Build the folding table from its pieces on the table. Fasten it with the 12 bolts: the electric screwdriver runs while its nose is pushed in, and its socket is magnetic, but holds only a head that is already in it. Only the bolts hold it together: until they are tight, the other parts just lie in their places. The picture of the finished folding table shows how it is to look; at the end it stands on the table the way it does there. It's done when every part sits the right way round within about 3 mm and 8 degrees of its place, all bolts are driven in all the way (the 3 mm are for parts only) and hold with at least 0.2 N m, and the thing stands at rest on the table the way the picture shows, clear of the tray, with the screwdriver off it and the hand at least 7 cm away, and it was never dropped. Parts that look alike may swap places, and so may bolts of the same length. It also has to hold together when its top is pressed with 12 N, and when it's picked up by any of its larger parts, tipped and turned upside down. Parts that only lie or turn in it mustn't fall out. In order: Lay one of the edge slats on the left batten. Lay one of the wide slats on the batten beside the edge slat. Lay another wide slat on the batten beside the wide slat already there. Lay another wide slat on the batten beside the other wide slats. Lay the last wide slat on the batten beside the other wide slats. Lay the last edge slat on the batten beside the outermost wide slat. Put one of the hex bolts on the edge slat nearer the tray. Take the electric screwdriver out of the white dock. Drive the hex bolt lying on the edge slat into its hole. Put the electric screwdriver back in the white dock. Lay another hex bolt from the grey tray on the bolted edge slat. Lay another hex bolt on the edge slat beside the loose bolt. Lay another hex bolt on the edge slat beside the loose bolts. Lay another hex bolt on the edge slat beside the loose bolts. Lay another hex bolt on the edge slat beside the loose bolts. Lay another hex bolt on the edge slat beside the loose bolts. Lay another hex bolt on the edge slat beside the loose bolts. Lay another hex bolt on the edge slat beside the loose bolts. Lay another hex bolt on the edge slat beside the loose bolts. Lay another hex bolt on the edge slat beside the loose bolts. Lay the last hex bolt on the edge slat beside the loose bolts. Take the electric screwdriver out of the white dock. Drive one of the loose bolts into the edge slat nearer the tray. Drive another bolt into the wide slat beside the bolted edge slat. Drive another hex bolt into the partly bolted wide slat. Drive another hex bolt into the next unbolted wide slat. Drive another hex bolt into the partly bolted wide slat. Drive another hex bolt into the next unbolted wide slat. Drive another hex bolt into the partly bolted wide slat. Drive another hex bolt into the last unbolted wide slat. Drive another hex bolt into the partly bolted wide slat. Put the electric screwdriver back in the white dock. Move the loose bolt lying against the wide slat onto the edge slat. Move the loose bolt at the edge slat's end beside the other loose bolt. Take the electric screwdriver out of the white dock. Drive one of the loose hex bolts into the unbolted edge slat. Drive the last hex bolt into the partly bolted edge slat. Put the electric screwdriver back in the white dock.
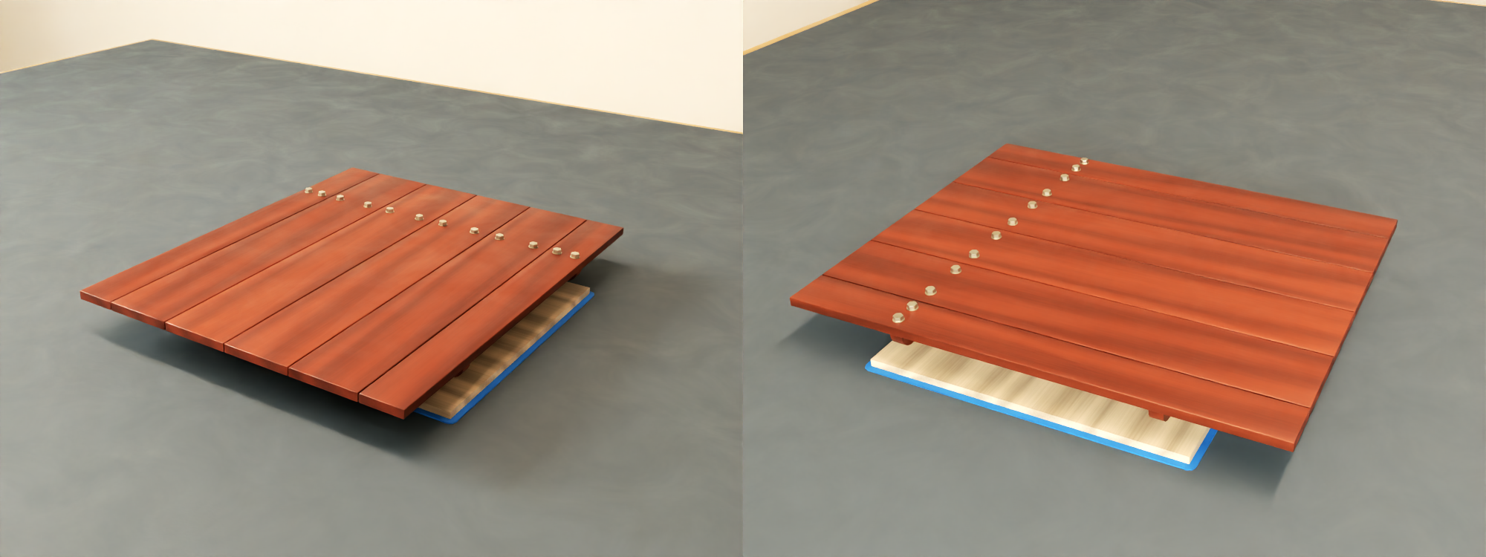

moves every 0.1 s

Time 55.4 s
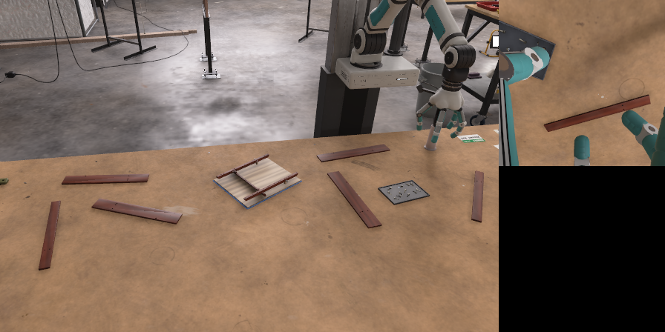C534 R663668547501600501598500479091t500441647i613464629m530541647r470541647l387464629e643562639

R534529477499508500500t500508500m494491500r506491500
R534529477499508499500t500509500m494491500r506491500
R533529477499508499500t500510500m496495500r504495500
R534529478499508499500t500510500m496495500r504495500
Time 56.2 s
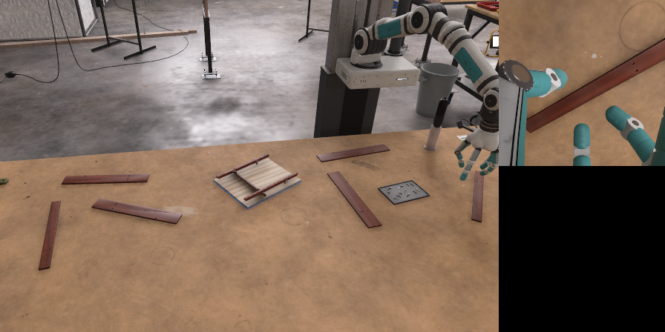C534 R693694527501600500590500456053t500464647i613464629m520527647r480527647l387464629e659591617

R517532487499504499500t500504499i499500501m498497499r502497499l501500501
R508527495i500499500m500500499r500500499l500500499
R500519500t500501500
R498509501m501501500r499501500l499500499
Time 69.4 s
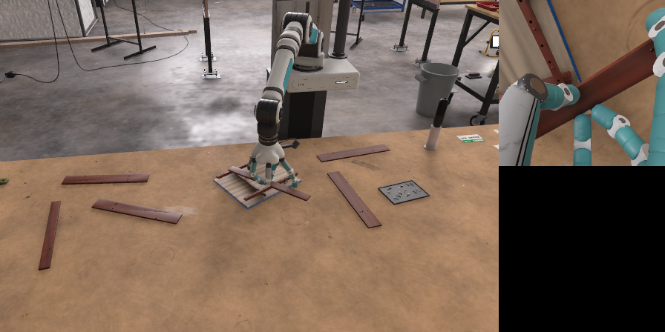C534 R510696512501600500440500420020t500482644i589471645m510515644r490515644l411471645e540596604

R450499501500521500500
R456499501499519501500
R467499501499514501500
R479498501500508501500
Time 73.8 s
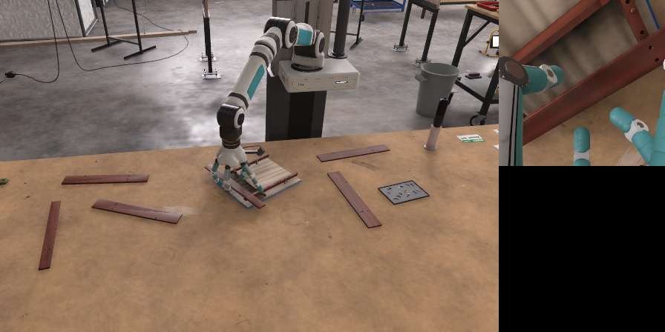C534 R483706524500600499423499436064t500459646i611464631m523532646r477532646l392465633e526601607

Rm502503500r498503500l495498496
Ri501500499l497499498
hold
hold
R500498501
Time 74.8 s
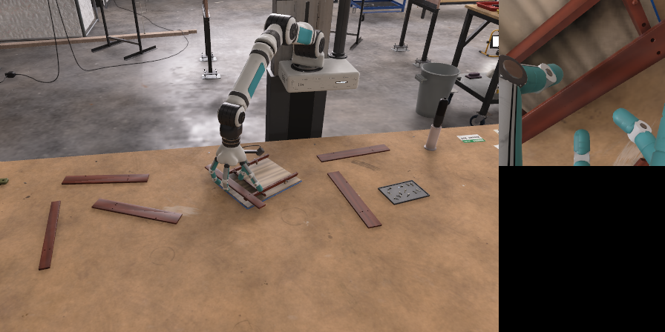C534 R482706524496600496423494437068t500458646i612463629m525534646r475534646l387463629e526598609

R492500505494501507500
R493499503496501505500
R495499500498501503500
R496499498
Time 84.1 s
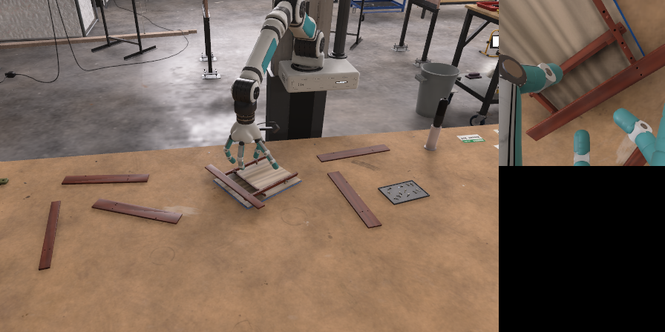C534 R496687530500600499421500438070t500457646i612463629m525535646r475535646l387463629e534581615

R534502497500504500500
R545503496500505500500
R551504495500506500500
R552505494500506500500
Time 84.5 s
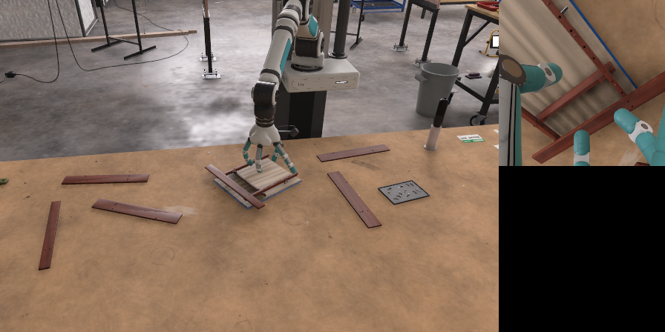C534 R514689528500600500417500444070t500457646i612463629m525535646r474535646l387463629e542579614

R552505494500506500500
R551504495499506499500
R551503494499506499500
R552503494500506500500
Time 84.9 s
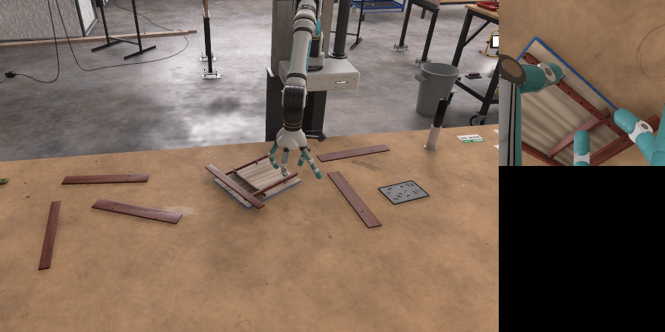C534 R536691525500600499412500452070t500457646i612463629m525535646r474535646l387463629e551577613

R553504494500506500500
R552504494500506499500
R551504495500506499500
R551504495500506499500
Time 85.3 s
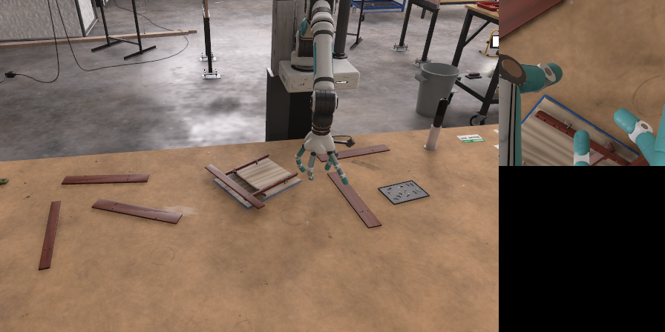C534 R558693523500600500408500460070t500457646i612463629m525535646r474535646l387463629e561579611

R551504495500506500500
R551503494499506500500
R551502493499506499500
R549504494500506499500
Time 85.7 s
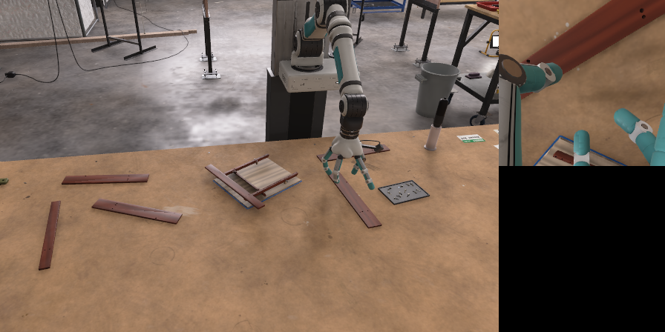C534 R580695520500600500405500468070t500457646i612463629m525535646r474535646l387463629e571582609

R543510495500505499500
R534517497500504500500
R517520498
R504518499
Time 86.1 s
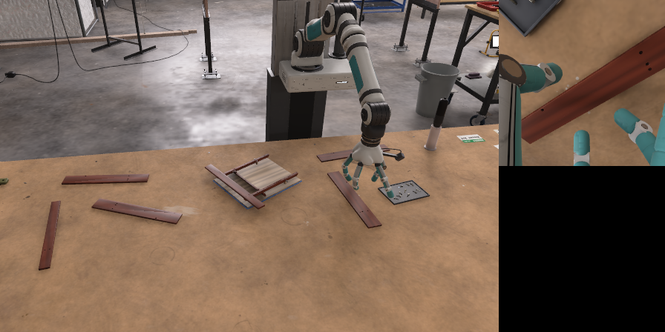C534 R595702518500600500403500474070t500457646i612463629m525535646r474535646l387463629e578589606

R498510500
hold
hold
hold
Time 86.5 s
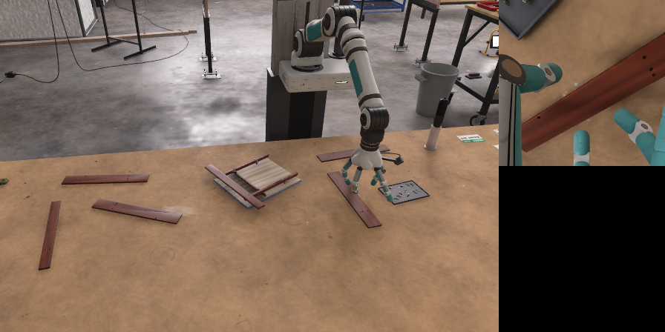C534 R595704518500600500403500474070t500457646i612463629m525535646r474535646l387463629e578590605

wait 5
R498500501
R491504500
R484510498500499499500
R481516497
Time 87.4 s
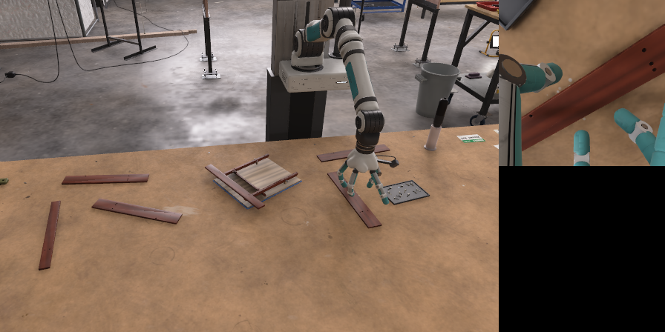C534 R590708517501600500404501473070t500457646i612463629m525535646r474535646l387463629e576591604

R483520498
R489518500
R496512500499500500500
R499505500
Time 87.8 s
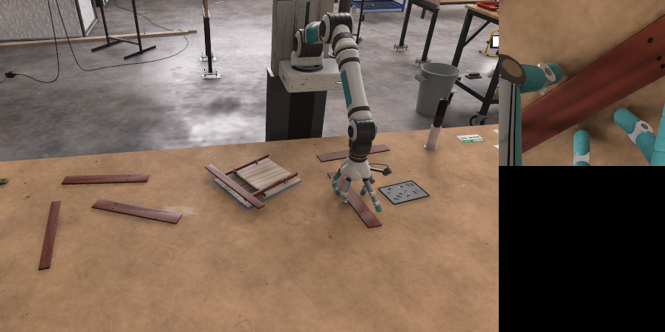C534 R587715517501600500404501473070t500457646i612463629m525535646r474535646l387463629e574595601

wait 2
Rt500501500m499499500r501499500
R500499501t500505500m497496500r503496500
Rt500508500m495493500r505494500
Rt500510500m494492500r506492500
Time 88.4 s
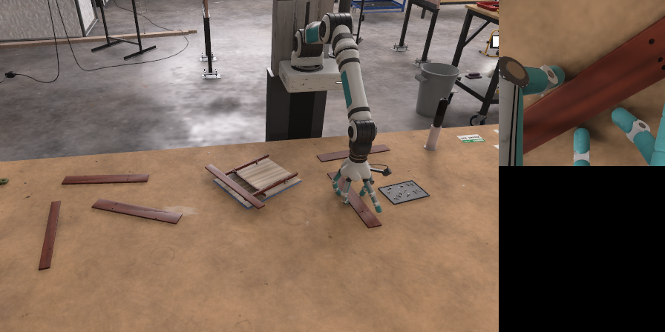C534 R587715517501600500404501473062t500462646i612463629m523532647r477532646l387463629e575596601

Rt500511500m493491500r507491500
Rt500511500m493491500r507491500
Rt500501499m500499499r500500499
Rt500503497i498501502m500498498r500498498l502501501
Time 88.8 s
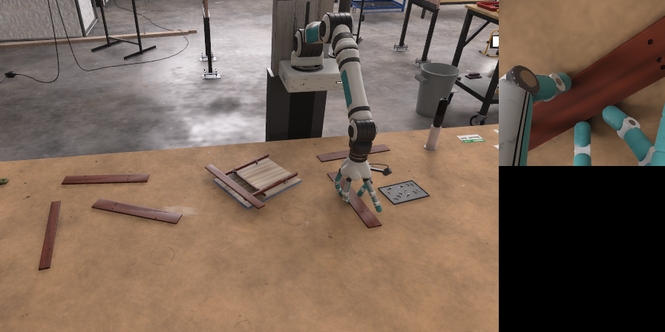C534 R587714517501600499404501473045t500470647i612463629m517525647r483525647l387463629e575595601

Rt500503497i494502505m500498498r500498498l504501504
Rt500505498m498496499r501496499l506502505
Ri494502505r502497499l506502505
Rt500503500i494502505l506502505
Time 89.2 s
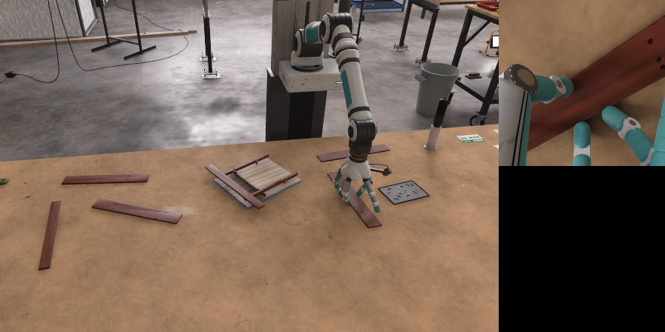C534 R587714517501600499404501473042t500473644i607465634m517524646r483524646l393465634e574596601

Ri494502505l506502505
Rt500502500i495502503r501497499l505502504
Rt500503499i497501502m498496498r502496499
Ri496501502m497495498
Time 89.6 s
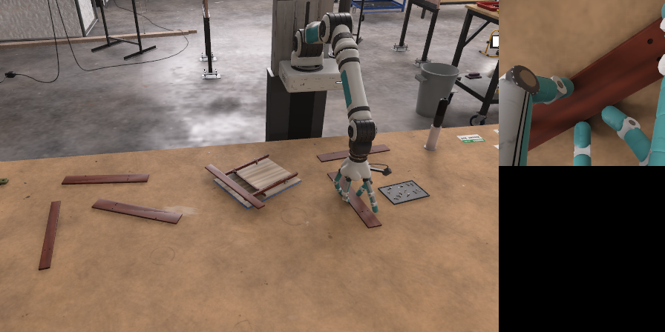C534 R587714517501600499404501473041t500473645i600468639m517524646r483524646l399467639e574596601

Ri494502504l503501502
Ri493502504l504501502
Ri494502503l504501502
Ri496501502l504501502
R500498501i496501502l505501503
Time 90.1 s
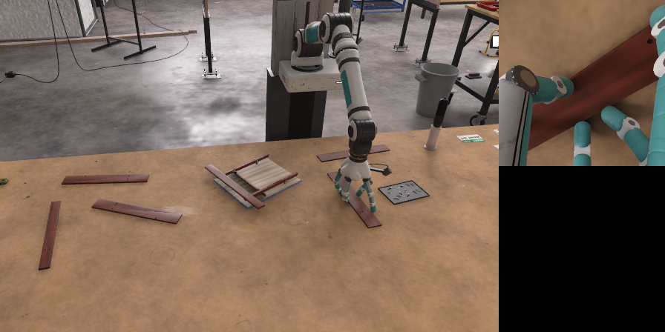C534 R587714517501600499404501473041t500473645i592470644m517524646r483524646l404469642e574596601

R500495501l505502503
R500490501
R499485501t500504498
R499478501
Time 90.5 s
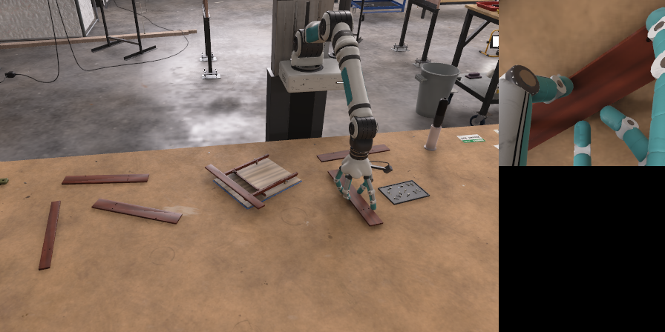C534 R587711517501600499404501473040t500472645i590471645m516523646r484523646l408470644e574594602

R499473500
R499474500
R499479500
R499488501
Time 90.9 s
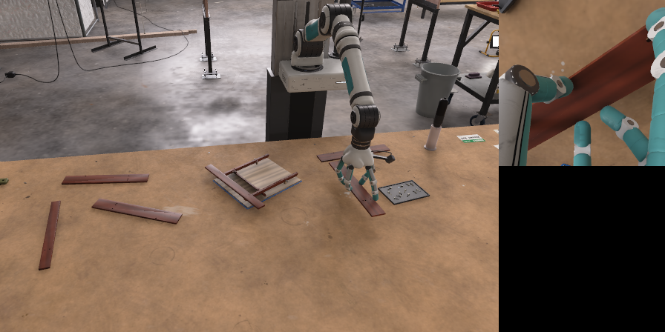C534 R587701516501600499404501473040t500472645i590471645m516523646r484523646l408470645e574589605

hold
hold
hold
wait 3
R499494501500499500500
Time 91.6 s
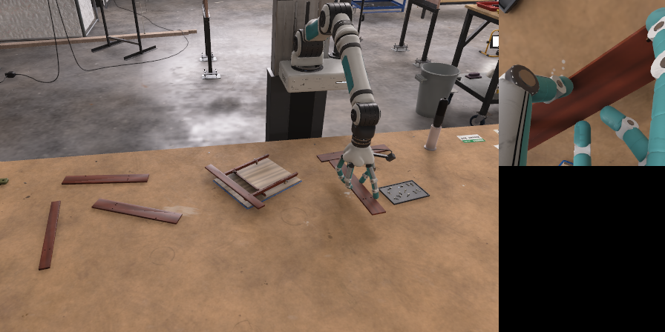C534 R587700516501600500404501473040t500472645i590471645m516523646r484523646l408470645e574588605

R498486502500497500500
R493486503500491500500
R487492505500483500500
R483498507500478500500
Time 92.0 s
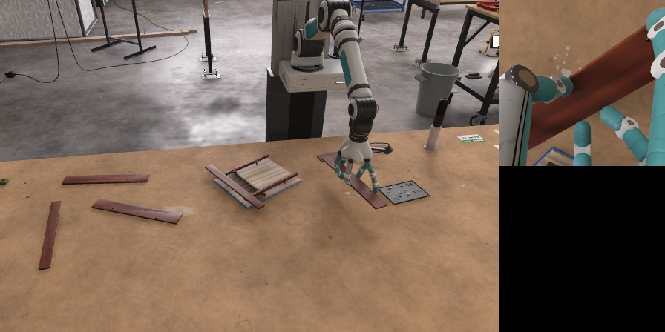C534 R584696518501600500410500456040t500472645i590471645m516523646r484523646l408471645e573585607

R481500508500476500500
R480500508500475500500
R480499509500475500500
R479499509500475500500
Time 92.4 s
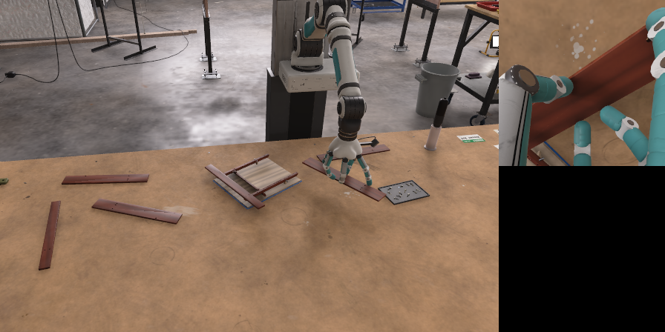C534 R576697521501600499432500427040t500472645i590471645m516523646r484523646l409471645e569582609

R479498509500475500500
R480499509500475500500
R481499509500475500500
R481498508500474500500
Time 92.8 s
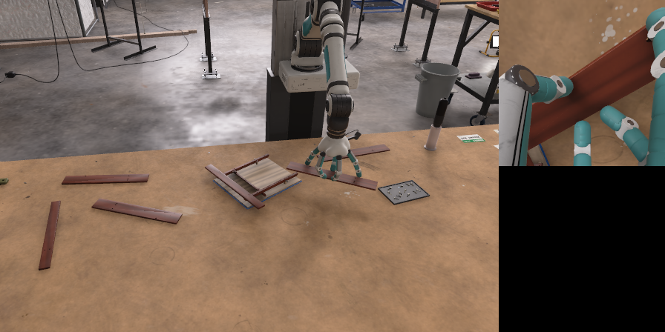C534 R567696524501600499463500407040t500472645i590471645m516523646r484523646l409471645e565579611

R481498508500474500500
R480499509500475500500
R481500509501475500500
R481499509500475500500
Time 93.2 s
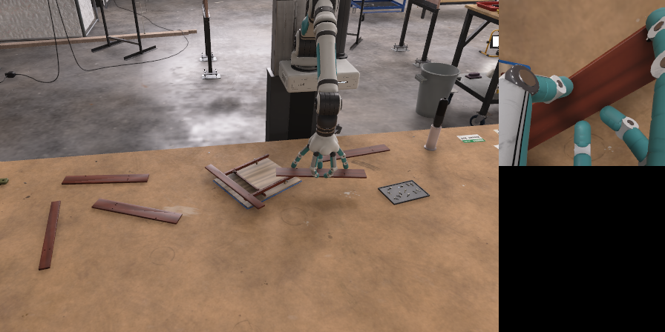C534 R559697528501600500500500400040t500472645i590471645m516523646r484523646l409471645e562577612

R481498509500475500500
R481498509500475500500
R481499508500475500500
R481500508500475500500
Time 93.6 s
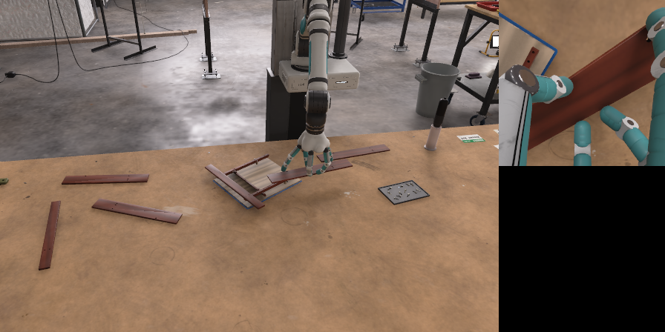C534 R551696531501600500537499407040t500472645i590471645m516523646r484523646l409471645e558575614

R480499508500475501500
R481499508500474501500
R481499509500474500500
R481500509500475500500
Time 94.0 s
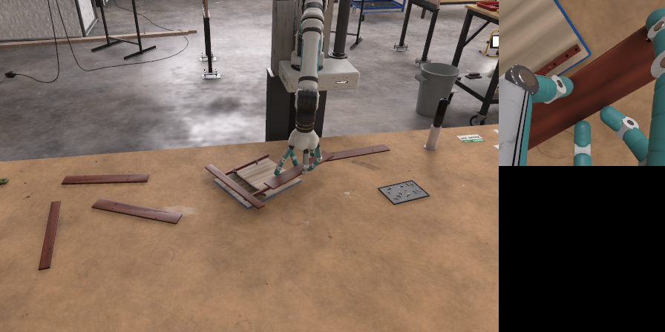C534 R543696534501600500569499428040t500472645i590471645m516523646r484523646l409471645e555574616

R481500508500475500500
R481500508500475500500
R481499508500475500500
R481498509500475500500
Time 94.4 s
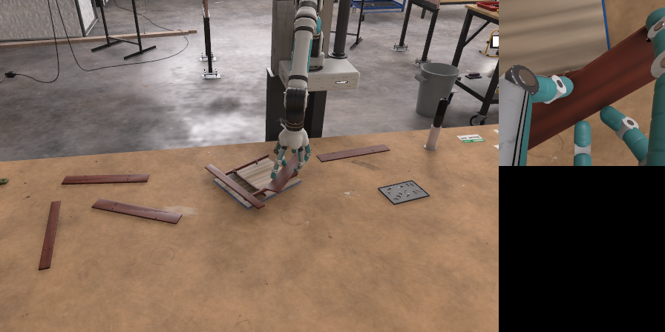C534 R535697537501600500591499458040t500472645i590471645m515523646r484523646l409471645e551573617

R481498509500475500500
R481499509500475500500
R481499508500474501500
R481498508500474501500
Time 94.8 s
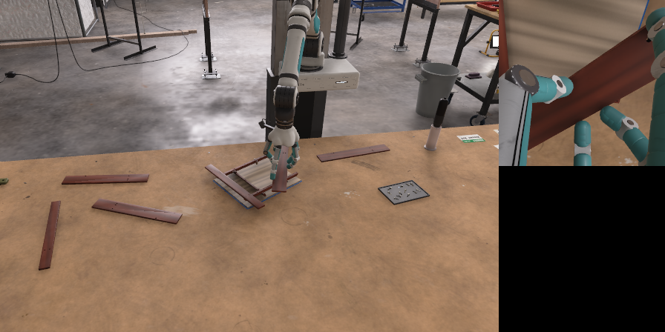C534 R527697540500600500600500494040t500472645i590471645m515523646r484523646l409471645e547572619

R481498508500475500500
R480498508500475500500
R481499508500475500500
R481499508500475500500
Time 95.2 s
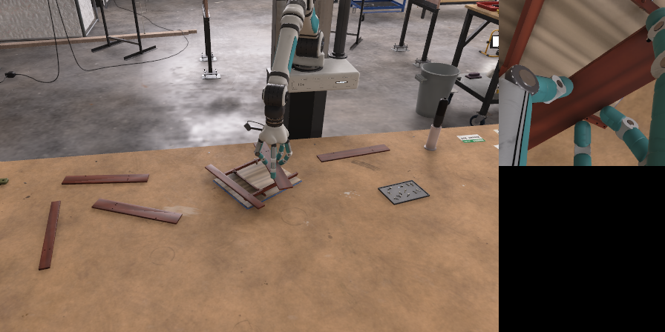C534 R518696544501600500595499531040t500472645i590471645m515523646r484523646l409471645e544571620

R481498508500475500500
R482502508500476500500
R485509508500479500500
R490515507500486501500
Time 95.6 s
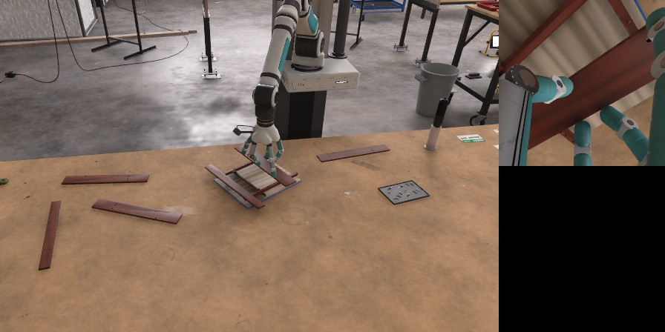C534 R511699546501600500580500560040t500472645i590471645m515523646r484523646l409471645e540572621

R496517504
R500515501500499500500
R501512501
R500507501
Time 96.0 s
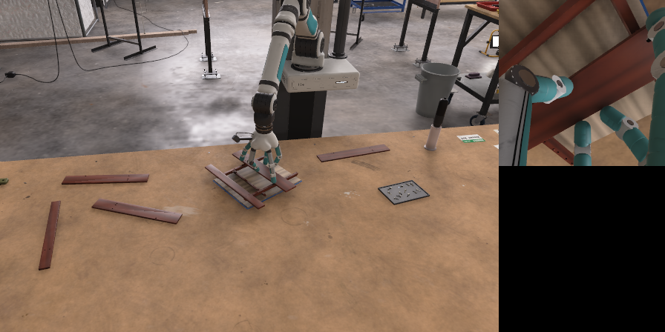C534 R511706547500600500578499562040t500472645i590471645m515523646r484523646l409471645e539575618

R500502501
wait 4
Rm499497499
R500499500t500499500i507498496m502501500r498501500l494498496
R500500500499499500500t500490501i516495490m507507501r494507501l488496492
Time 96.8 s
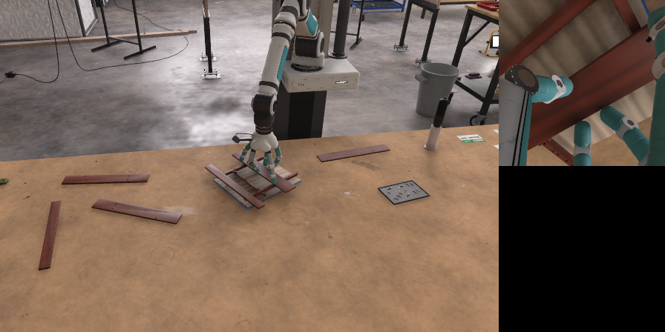C534 R511706547500600500578500562041t500472645i593470643m516524646r483524646l406470643e539576618

Rt500485501i517494489m510511501r491511501l481494487
R501497501t500497501i513496491m502502501r498502501l485495489
R501490501t500500501i510497492m501501500r499501500l490497492
R501484501t500498500m501502500r499502500
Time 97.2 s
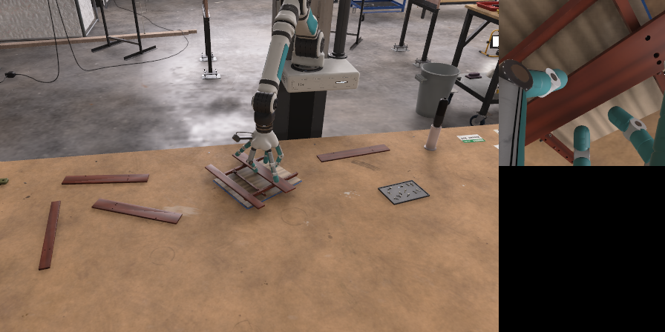C534 R511703546500600499578500563057t500464647i611464631m522529647r478530647l389464631e539575619

R500481501t500492500m504506500r496506500
R500482501t500490500m506509500r494508500
R500488500t500489500m507509500r493509500
Rt500491500m506508500r494508500
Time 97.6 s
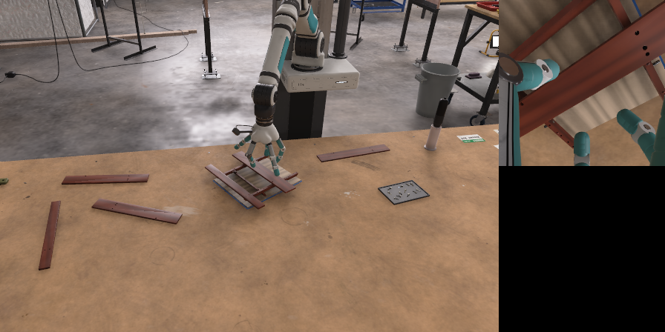C534 R511698546500600499578500563080t500451647i612463630m528539647r472539647l387464629e540571621

hold
Rm502503500
hold
Rt500499500m501501500r499501500
Rt500492502m505507502r495507502
Rt500483503m512517503r488517503
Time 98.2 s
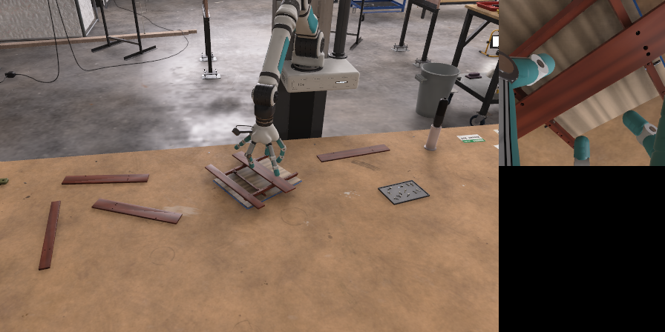C534 R511698546500600499578500563094t500445647i612463630m532544647r468544647l387464629e540572621

Rt500472501m515521501r485521501
Rt500474499m515521498r485521498
Rt500481497m511515497r489515497
hold
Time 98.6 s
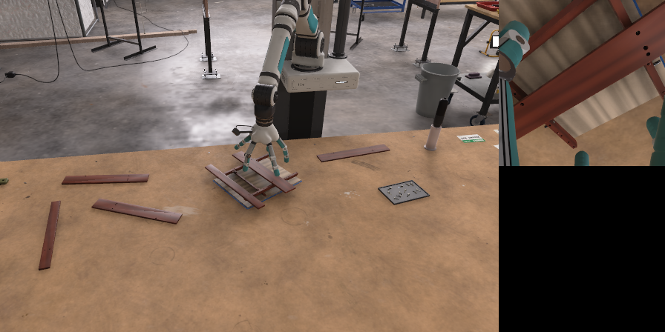C534 R511698546500600499578500563155t500414648i612463630m550569648r450569648l387464629e540572621

hold
hold
hold
R500499502499500501500t500506500m498498500r502498500
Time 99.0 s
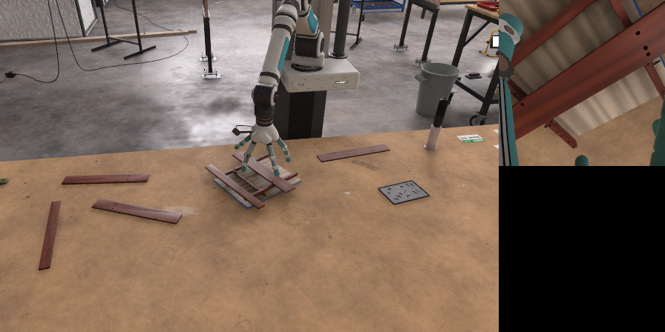C534 R511698546500600499578500563158t500410647i612463630m553572647r447572647l387464629e540572621

R501500502498500503500m497496500r503496500
R502501502496500505500t500507500m496494500r504494500
R502501502494500508500m495494500r505493500
R502502503492500510500t500505500m495493500r505493500
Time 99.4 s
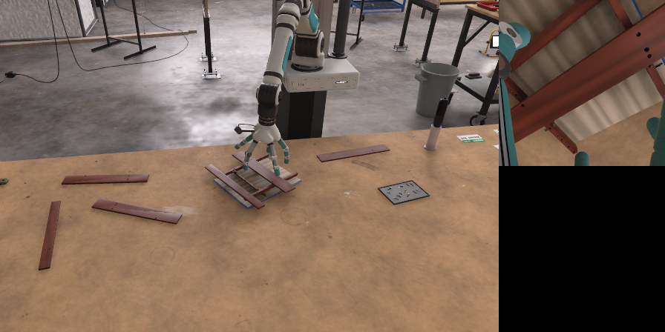C534 R511699547493600494578509562146t500418647i612463630m548566647r452565647l387464629e542569623

R503502503491500512500t500507500m494492500r506492500
R503503503490500513500t500508500m494492500r506492500
R502503503490500512500t500508500m494492500r506491500
R502503503491500511500t500507500m494492500r506492500
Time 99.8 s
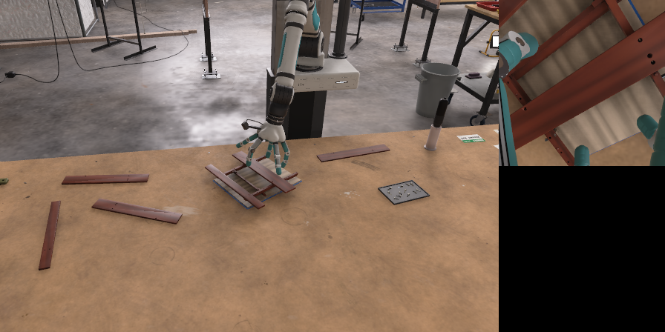C534 R512700547476595481574531559124t500428647i613463630m540556647r460555647l387464629e547565626

R502502503492500510500t500507500m494492500r506492500
R503502502493500509500t500507500m495492500r502497500
R502502502494500507500t500508500m494492500r503496500
R501501502495500506500t500508500m497496500r504495500
